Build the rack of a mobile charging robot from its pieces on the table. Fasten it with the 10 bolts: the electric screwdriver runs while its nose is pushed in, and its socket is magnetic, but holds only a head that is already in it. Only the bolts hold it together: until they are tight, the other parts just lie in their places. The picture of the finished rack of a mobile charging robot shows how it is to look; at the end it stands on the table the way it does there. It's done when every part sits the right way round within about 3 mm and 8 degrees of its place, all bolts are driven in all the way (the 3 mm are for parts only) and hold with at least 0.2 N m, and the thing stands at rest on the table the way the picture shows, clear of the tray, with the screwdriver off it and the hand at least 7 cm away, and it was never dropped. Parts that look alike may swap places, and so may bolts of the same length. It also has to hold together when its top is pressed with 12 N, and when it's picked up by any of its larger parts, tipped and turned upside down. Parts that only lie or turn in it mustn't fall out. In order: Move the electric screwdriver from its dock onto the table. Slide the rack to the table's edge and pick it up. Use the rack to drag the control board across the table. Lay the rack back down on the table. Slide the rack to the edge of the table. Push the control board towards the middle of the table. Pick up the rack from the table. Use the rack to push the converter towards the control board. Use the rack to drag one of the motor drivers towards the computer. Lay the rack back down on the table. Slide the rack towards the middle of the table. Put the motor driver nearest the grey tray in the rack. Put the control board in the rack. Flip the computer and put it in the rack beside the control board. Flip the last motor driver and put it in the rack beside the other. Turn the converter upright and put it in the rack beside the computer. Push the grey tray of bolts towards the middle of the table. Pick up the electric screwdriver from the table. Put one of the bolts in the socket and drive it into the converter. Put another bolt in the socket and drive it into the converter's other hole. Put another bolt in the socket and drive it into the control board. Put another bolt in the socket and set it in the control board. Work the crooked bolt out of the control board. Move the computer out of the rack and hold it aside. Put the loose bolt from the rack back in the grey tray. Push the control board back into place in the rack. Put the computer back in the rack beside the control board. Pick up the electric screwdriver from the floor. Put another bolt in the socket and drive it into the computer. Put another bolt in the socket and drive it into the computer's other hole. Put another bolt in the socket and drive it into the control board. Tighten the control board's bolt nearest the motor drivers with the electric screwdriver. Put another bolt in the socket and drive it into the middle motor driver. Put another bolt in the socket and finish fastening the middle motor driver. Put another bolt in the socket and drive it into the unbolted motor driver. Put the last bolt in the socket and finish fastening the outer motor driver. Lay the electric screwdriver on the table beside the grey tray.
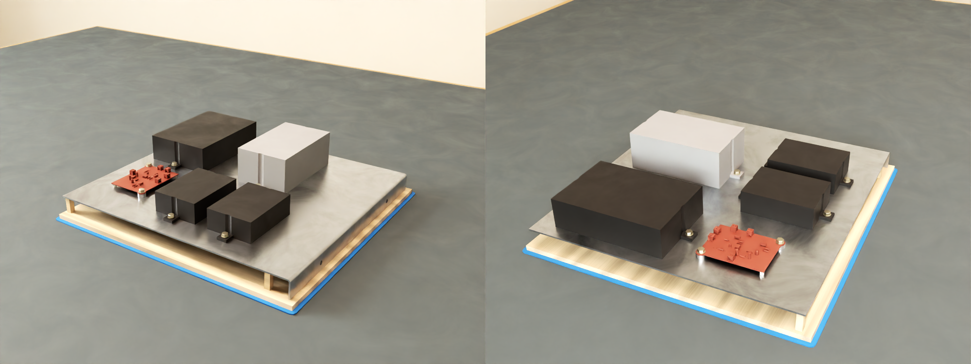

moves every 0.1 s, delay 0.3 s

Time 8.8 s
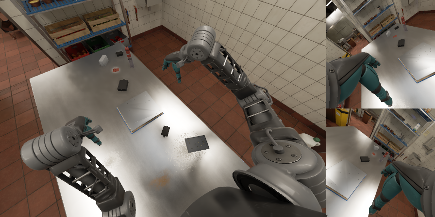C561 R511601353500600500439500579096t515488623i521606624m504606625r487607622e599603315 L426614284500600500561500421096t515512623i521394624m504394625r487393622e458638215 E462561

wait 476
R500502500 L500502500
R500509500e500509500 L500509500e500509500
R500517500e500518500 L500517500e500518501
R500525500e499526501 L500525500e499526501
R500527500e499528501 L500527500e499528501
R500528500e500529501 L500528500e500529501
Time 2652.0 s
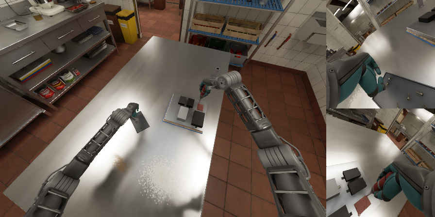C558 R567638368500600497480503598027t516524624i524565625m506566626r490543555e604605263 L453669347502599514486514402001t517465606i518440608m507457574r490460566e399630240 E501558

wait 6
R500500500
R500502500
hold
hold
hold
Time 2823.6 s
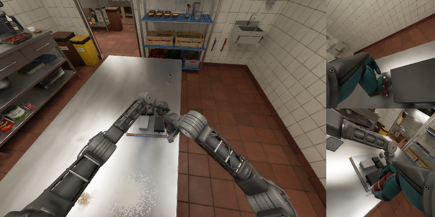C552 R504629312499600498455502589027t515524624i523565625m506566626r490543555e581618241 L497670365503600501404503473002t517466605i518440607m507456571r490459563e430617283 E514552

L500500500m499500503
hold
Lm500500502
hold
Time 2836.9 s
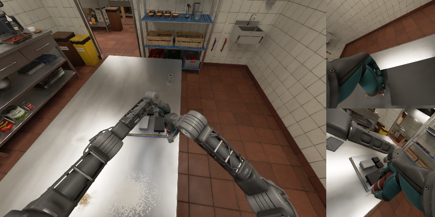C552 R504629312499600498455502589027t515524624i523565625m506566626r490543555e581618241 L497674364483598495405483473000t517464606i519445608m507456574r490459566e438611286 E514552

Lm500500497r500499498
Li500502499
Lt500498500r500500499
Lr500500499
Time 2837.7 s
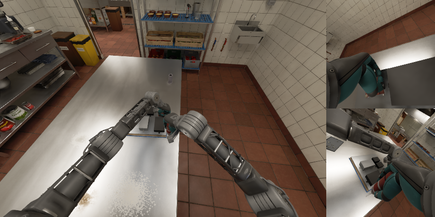C552 R504629312499600498455502589027t515524624i523565625m506566626r490543555e581618241 L497674364483598495405483473000t517464606i519446607m507456569r490459561e438611286 E514552

hold
hold
hold
hold
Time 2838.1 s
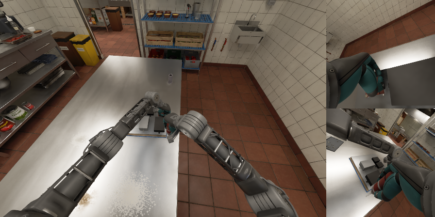C552 R504629312499600498455502589027t515524624i523565625m506566626r490543555e581618241 L497674364483598495405483473000t517464606i519446608m507456569r490459560e438611286 E514552

hold
hold
hold
hold
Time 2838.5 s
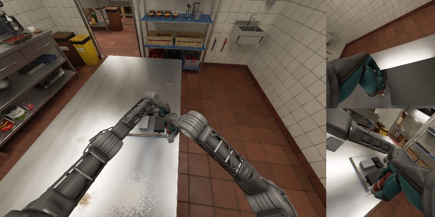C552 R504629312499600498455502589027t515524624i523565625m506566626r490543555e581618241 L497674364483598495405483473000t517464606i519446608m507456569r490459560e438611286 E514552

hold
Rt502531489
hold
hold
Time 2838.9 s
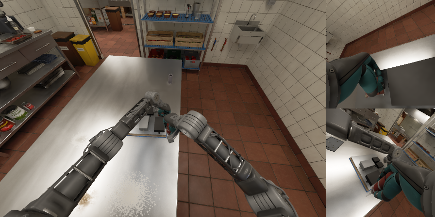C552 R504629312499600498455502589027t515524624i523565625m506566626r490543555e581618241 L497674364483598495405483473000t517464606i519446608m507456569r490459560e438611286 E514552

hold
hold
hold
hold
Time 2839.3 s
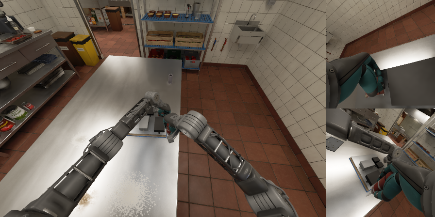C552 R504629312499600498455502589027t515524624i523565625m506566626r490543555e581618241 L497674364483598495405483473000t517464606i519446608m507456569r490459560e438611286 E514552

hold
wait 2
Lt500499500
hold
hold
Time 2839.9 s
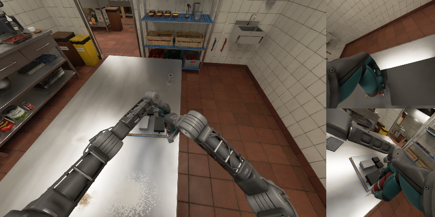C552 R504629312499600498455502589027t515524624i523565625m506566626r490543555e581618241 L497674364483598495405483473000t517464606i519446608m507456569r490459560e438611286 E514552

hold
hold
hold
hold
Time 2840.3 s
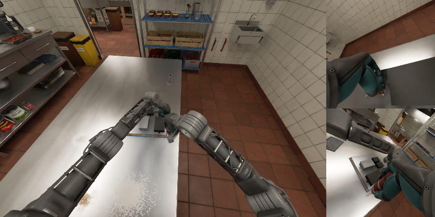C552 R504629312499600498455502589027t515524624i523565625m506566626r490543555e581618241 L497674364483598495405483473000t517464606i519446608m507456569r490459560e438611286 E514552

hold
hold
hold
hold
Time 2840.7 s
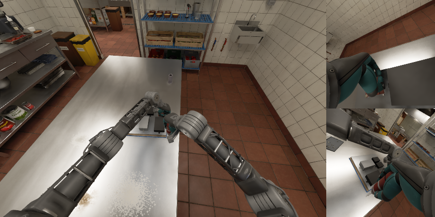C552 R504629312499600498455502589027t515524624i523565625m506566626r490543555e581618241 L497674364483598495405483473000t517464606i519446608m507456569r490459560e438611286 E514552

hold
hold
hold
hold
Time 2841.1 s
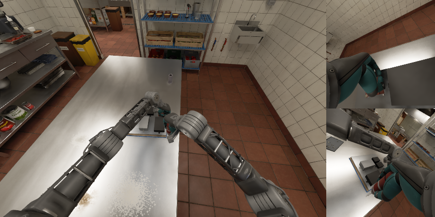C552 R504629312499600498455502589027t515524624i523565625m506566626r490543555e581618241 L497674364483598495405483473000t517464606i519446608m507456569r490459560e438611286 E514552

hold
hold
hold
hold
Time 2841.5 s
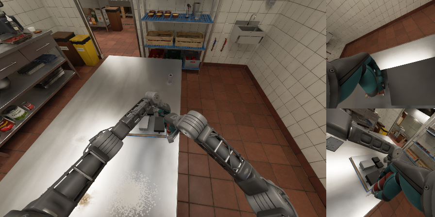C552 R504629312499600498455502589027t515524624i523565625m506566626r490543555e581618241 L497674364483598495405483473000t517464606i519446608m507456569r490459560e438611286 E514552

hold
hold
hold
hold
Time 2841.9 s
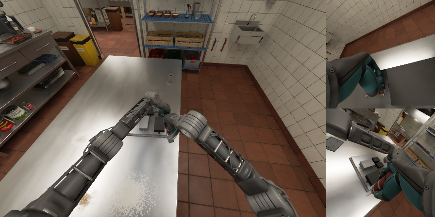C552 R504629312499600498455502589027t515524624i523565625m506566626r490543555e581618241 L497674364483598495405483473000t517464606i519446608m507456569r490459560e438611286 E514552

hold
hold
hold
hold
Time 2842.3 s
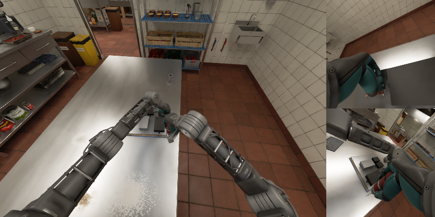C552 R504629312499600498455502589027t515524624i523565625m506566626r490543555e581618241 L497674364483598495405483473000t517464606i519446608m507456569r490459560e438611286 E514552

hold
hold
hold
hold
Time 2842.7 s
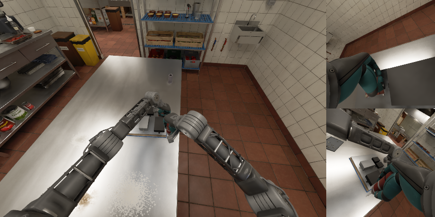C552 R504629312499600498455502589027t515524624i523565625m506566626r490543555e581618241 L497674364483598495405483473000t517464606i519446608m507456569r490459560e438611286 E514552

hold
hold
hold
hold
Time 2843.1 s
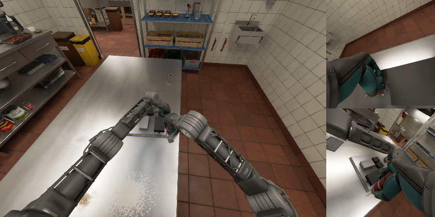C552 R504629312499600498455502589027t515524624i523565625m506566626r490543555e581618241 L497674364483598495405483473000t517464606i519446608m507456569r490459560e438611286 E514552

hold
hold
L499499500
hold
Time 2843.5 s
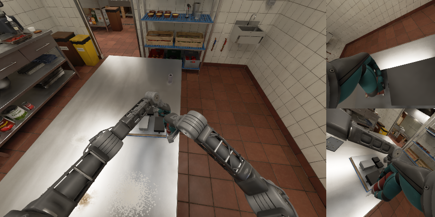C552 R504629312499600498455502589027t515524624i523565625m506566626r490543555e581618241 L497674364483598495405483473000t517464606i519446608m507456569r490459560e438611286 E514552

L499499500i501503498
L500498500
L499498500
Lt500499500
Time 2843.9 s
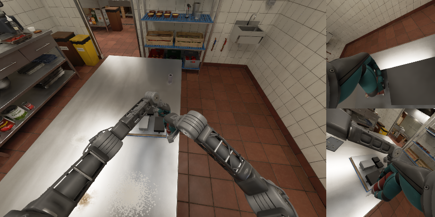C552 R504629312499600498455502589027t515524624i523565625m506566626r490543555e581618241 L497674364483598495405483473000t517463606i519446608m507456569r490459560e437612286 E514552

hold
hold
L500499500
hold
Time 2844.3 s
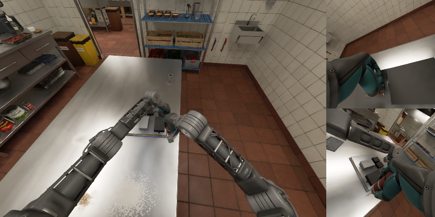C552 R504629312499600498455502589027t515524624i523565625m506566626r490543555e581618241 L497673364483598495405483473000t517463606i519446607m507456569r490459560e437612286 E514552

hold
hold
hold
hold
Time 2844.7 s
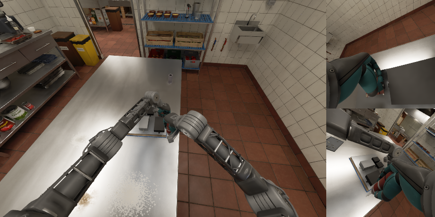C552 R504629312499600498455502589027t515524624i523565625m506566626r490543555e581618241 L497673364483598495405483473000t517463606i519446607m507456569r490459560e437612286 E514552

hold
hold
hold
hold
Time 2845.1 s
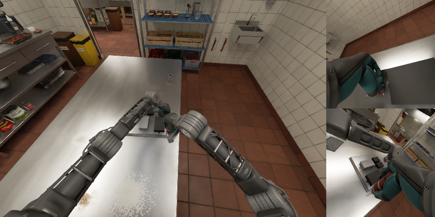C552 R504629312499600498455502589027t515524624i523565625m506566626r490543555e581618241 L497673364483598495405483473000t517463606i519446607m507456569r490459560e437612286 E514552

hold
Lt500499500
hold
hold
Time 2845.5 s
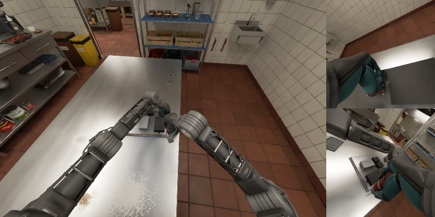C552 R504629312499600498455502589027t515524624i523565625m506566626r490543555e581618241 L497673364483598495405483473000t517463606i519446607m507456569r490459560e437612286 E514552

hold
hold
hold
hold
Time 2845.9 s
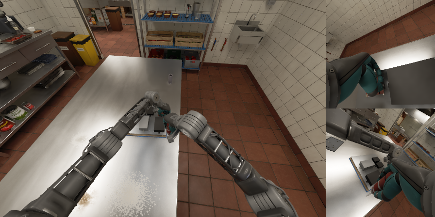C552 R504629312499600498455502589027t515524624i523565625m506566626r490543555e581618241 L497673364483598495405483473000t517463606i519446607m507456569r490459560e437612286 E514552

hold
Ri499485495
hold
hold
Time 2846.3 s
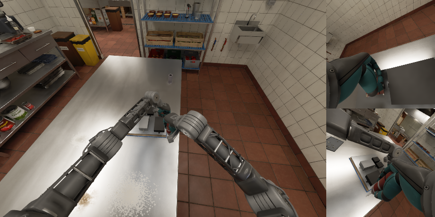C552 R504629312499600498455502589027t515524624i523565625m506566626r490543555e581618241 L497673364483598495405483473000t517463606i519446607m507456569r490459560e437612286 E514552

Rm499484493
hold
hold
hold
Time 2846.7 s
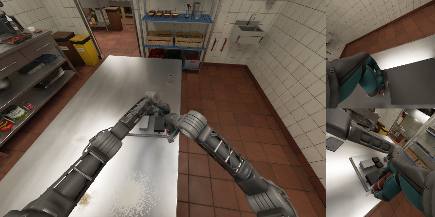C552 R504629312499600498455502589026t515524624i525564625m506566626r490543555e581618241 L497673364483598495405483473000t517463606i519446607m507456569r490459560e437612286 E514552

hold
Li500502499
hold
Rt503531489
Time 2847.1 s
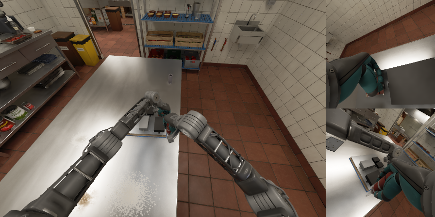C552 R504629312499600498455502589026t515524624i525564625m505566626r490543555e581618241 L497673364483598495405483473000t517463606i519446607m507456569r490459560e437612286 E514552

Lt500498499
hold
hold
hold
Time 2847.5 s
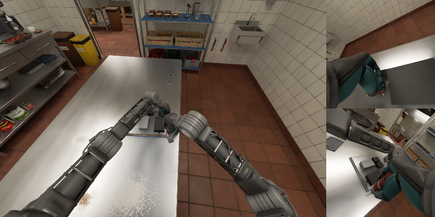C552 R504629312499600498455502589026t515524624i525564625m505566626r490543555e581618241 L497673364483598495405483473000t517463606i519446607m507456569r490459560e437612286 E514552

hold
Ri496485495
hold
hold
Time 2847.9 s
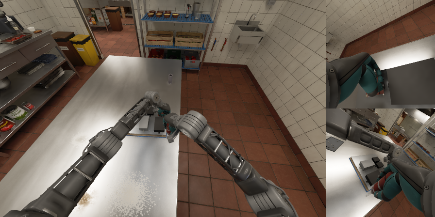C552 R504629312499600498455502589026t515524624i525564625m505566626r490543555e581618241 L497673364483598495405483473000t517463606i519446607m507456569r490459560e437612286 E514552

hold
hold
hold
hold
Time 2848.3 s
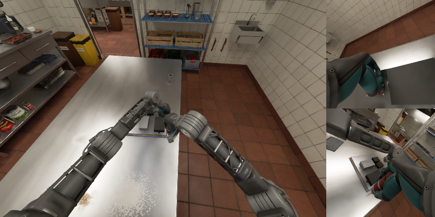C552 R504629312499600498455502589027t515524624i523565625m505566626r490543555e581618241 L497673364483598495405483473000t517463606i519446607m507456569r490459560e437612286 E514552

hold
hold
hold
hold
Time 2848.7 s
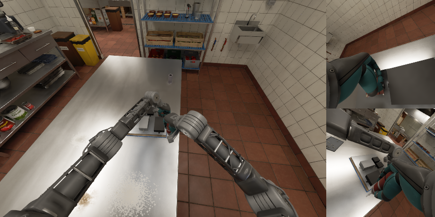C552 R504629312499600498455502589027t515524624i523565625m505566626r490543555e581618241 L497673364483598495405483473000t517463606i519446607m507456569r490459560e437612286 E514552

hold
hold
hold
hold
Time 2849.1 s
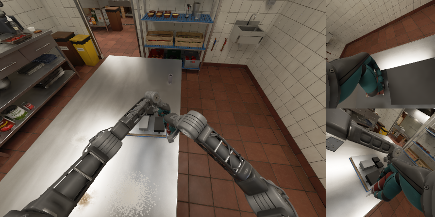C552 R504629312499600498455502589027t515524624i523565625m505566626r490543555e581618241 L497673364483598495405483473000t517463606i519446607m507456569r490459560e437612286 E514552

hold
hold
Rt502531489
hold
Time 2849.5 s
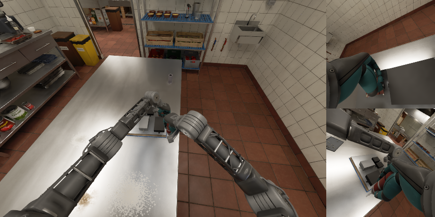C552 R504629312499600498455502589027t515524624i523565625m505566626r490543555e581618241 L497673364483598495405483473000t517463606i519446607m507456569r490459560e437612286 E514552

hold
Lt501498499
hold
hold
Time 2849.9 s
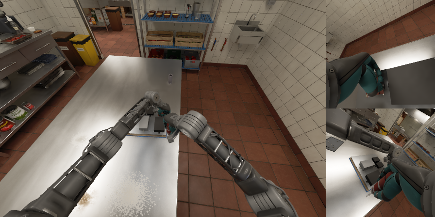C552 R504629312499600498455502589027t515524624i523565625m505566626r490543555e581618241 L497673364483598495405483473000t517463606i519446607m507456569r490459560e437612286 E514552

hold
hold
hold
hold
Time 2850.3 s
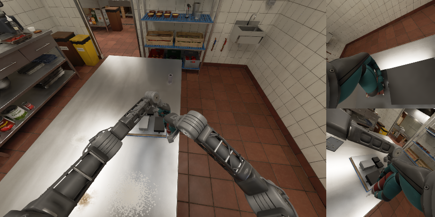C552 R504629312499600498455502589027t515524624i523565625m505566626r490543555e581618241 L497673364483598495405483473000t518463606i519446607m507456569r490459560e437612286 E514552

hold
hold
hold
Lt500498499
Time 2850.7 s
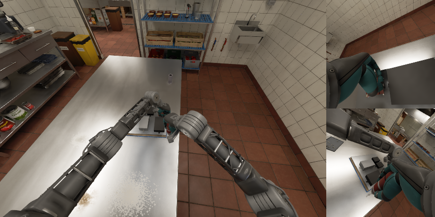C552 R504629312499600498455502589027t515524624i523565625m505566626r490543555e581618241 L497673364483598495405483473000t518463606i519446607m507456569r490459560e437612286 E514552

hold
hold
hold
hold
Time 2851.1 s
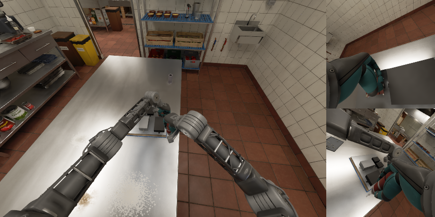C552 R504629312499600498455502589027t515524624i523565625m505566626r490543555e581618241 L497673364483598495405483473000t518463606i519446607m507456569r490459560e437612286 E514552

hold
hold
hold
hold
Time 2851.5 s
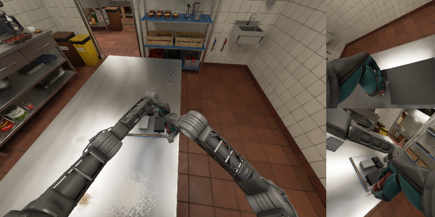C552 R504629312499600498455502589027t515524624i523565625m505566626r490543555e581618241 L497673364483598495405483473000t518463606i519446607m507456569r490459560e437612286 E514552

hold
hold
hold
hold
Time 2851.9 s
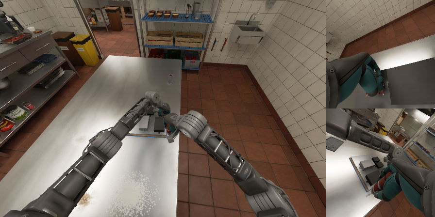C552 R504629312499600498455502589027t515524624i523565625m505566626r490543555e581618241 L497673364483598495405483473000t518463606i519446607m507456569r490459560e437612286 E514552

hold
hold
hold
hold
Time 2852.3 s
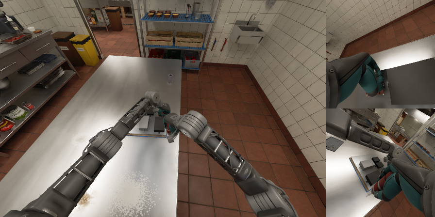C552 R504629312499600498455502589027t515524624i523565625m505566626r490543555e581618241 L497673364483598495405483473000t518463606i519446607m507456569r490459560e437612286 E514552

hold
hold
Rt502531489
hold
